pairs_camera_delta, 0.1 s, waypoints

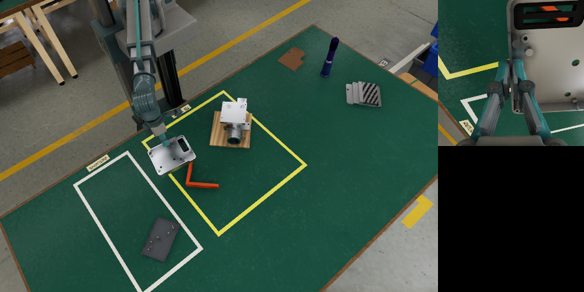R -213 -16 1285, 16 58 80, 46 67 -58, 3. Base. Camera 1185, -5 -55 -84

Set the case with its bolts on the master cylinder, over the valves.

position x=+28 y=-21 z=-3 rotation rx=-2.3 ry=-9.7 rz=-12.6 grip=-3 | base forward=+0 left=+0 turn_left=+0.0
